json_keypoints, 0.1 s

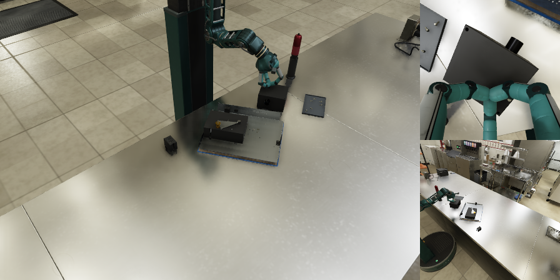R 418 16 84, 21 12 -97, -85 -48 -24, 0, tips 0 -8 136, 6 3 135, -7 4 136. Base. Camera 1154 -1002 932, -54 48 -69, 67 74 0
{"arm": {"points": [393.2, 2.0, 200.5, 426.6, 20.8, 86.3, 409.7, 11.3, 81.6], "thumb": [0.0, -8.2, 135.7], "index": [5.9, 3.4, 135.0], "middle": [-7.1, 4.1, 136.3]}, "base": [0.0, 0.0, 0.000]}

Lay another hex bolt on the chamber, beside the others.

{"arm": {"points": [404.6, 5.9, 205.5, 433.2, 22.4, 89.7, 416.0, 12.8, 85.9], "thumb": [0.0, -8.0, 136.4], "index": [3.4, 1.7, 133.0], "middle": [-2.1, 2.1, 131.2]}, "base": [0.3, 0.0, 0.000]}
